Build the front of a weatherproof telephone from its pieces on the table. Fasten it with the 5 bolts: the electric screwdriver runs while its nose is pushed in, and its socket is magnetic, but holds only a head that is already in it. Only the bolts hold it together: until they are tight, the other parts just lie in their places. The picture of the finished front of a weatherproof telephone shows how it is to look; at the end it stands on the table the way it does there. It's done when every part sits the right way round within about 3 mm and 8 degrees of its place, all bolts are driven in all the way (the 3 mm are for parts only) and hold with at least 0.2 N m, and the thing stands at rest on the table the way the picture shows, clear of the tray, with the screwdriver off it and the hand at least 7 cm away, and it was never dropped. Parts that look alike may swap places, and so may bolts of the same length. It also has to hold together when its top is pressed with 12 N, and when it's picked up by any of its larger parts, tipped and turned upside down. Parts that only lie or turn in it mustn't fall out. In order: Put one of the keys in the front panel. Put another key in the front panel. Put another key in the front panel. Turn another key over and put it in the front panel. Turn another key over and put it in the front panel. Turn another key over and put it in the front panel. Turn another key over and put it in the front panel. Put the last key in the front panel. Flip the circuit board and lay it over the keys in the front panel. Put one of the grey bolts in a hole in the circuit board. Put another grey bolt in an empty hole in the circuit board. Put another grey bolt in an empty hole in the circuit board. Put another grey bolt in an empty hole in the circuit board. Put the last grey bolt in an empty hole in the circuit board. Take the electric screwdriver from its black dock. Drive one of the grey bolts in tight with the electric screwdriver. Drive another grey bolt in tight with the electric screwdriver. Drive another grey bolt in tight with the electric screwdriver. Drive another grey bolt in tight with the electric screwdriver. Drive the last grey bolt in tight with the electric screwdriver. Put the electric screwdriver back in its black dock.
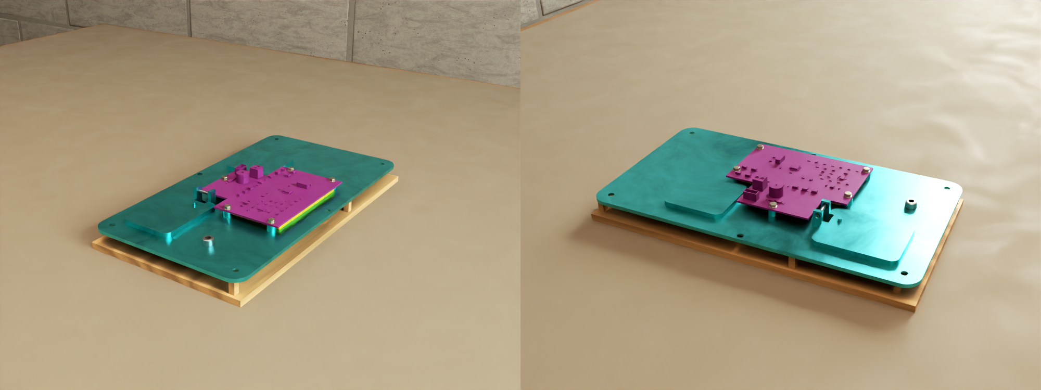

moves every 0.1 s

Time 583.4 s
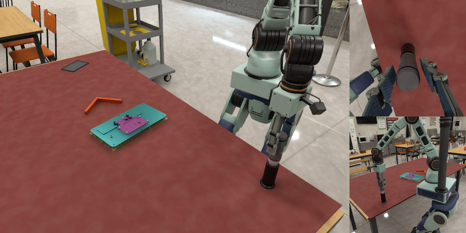C534 R574626398501600501425501434052e587500466

R501509499
R500505499
R500502500
hold
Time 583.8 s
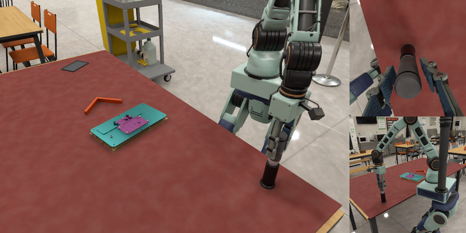C534 R574628398501600501425501434052e587501464

hold
R500500500500500500468
hold
hold
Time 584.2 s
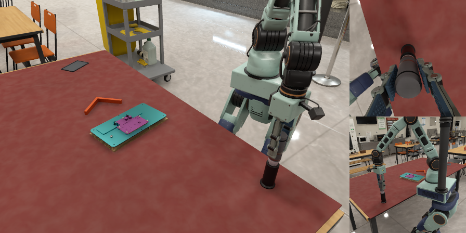C534 R574628398501600501425501434036e587501464

hold
hold
hold
hold
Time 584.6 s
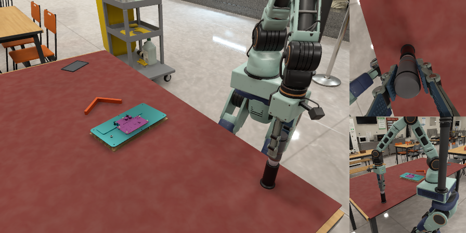C534 R574628398501600501425501434036e587501464

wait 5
R500498500
R501489500
R501478501
R501466500
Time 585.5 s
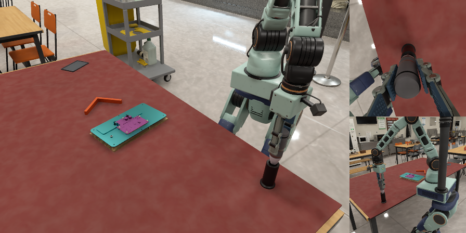C534 R574624398501600501425501434036e588500467

R501460499
R500458498
R499460499
R500468500
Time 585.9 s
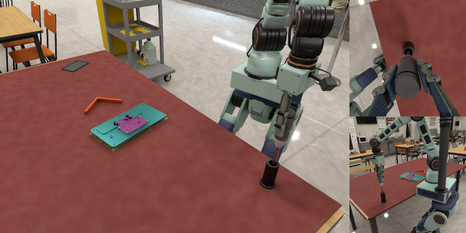C534 R574606398501600501425501434036e588496475

R501478500
R501489500
R500496500
hold
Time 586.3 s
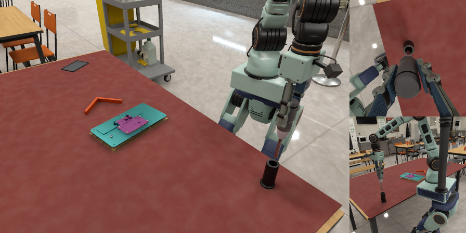C534 R574601398501600501425501434036e589495478

hold
hold
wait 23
R495499502500501500500
R485500507500502500500
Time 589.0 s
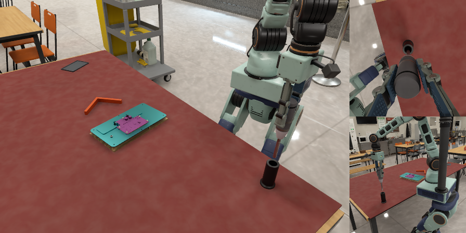C534 R573601398501600501424501435036e588495478

R473501514500504500500
R462501519500507500500
R457501522500508500500
R457502521500508500500
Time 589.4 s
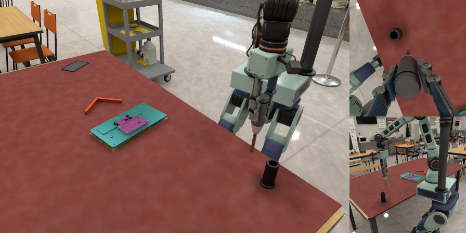C534 R556602407502600501418502443036e585494481

R459503521500508501500
R459503521501508501500
R458503522501508500500
R458503522500508500500
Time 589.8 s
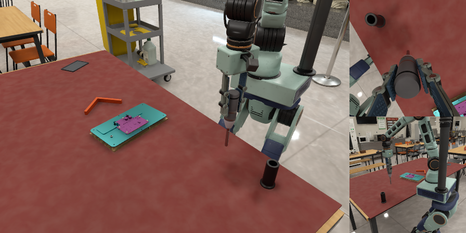C534 R537604416502600501411502454036e582494482

R456503522500509501500
R455504522500508501500
R455505522500508500500
R456504523500508500500
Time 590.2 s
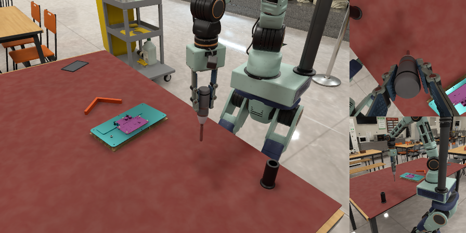C534 R517606426502600501406502466036e576496480

R457504523501508501500
R458504521500508501500
R457504522500509501500
R457503524500509500500
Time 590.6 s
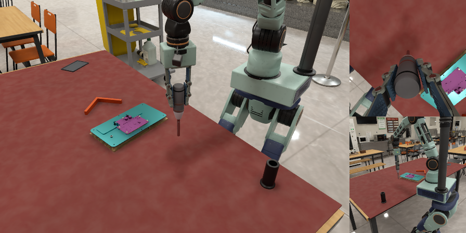C534 R498608436502600500402502478036e568499476

R457503525500508500500
R457503525500508501500
R457502525500508501500
R456501523500508501500
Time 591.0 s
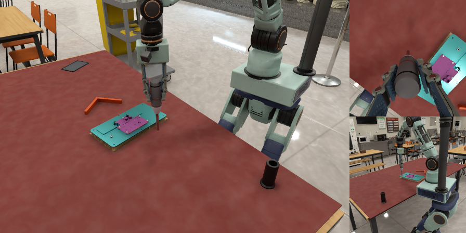C534 R479610447503600500401503490036e557504473

R455502523500508501500
R456502522500508501500
R458502523500508501500
R457502524500509501500
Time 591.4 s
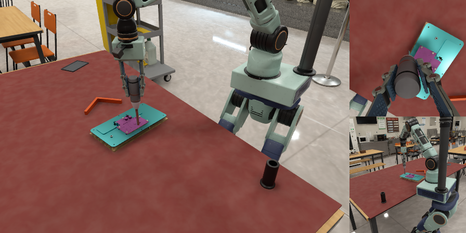C534 R460611457502600500400502503036e544512472

R457503524500508501500
R459504523500508501500
R466505519500507500500
R476505513500505501500
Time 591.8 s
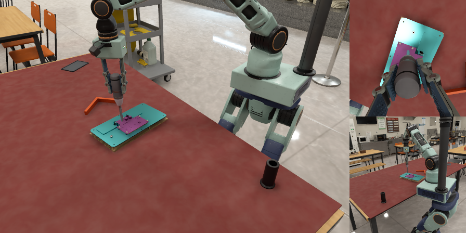C534 R443614467503600500401503514036e530523474

R486504508
R495501504500501501500
R499499501
hold
hold
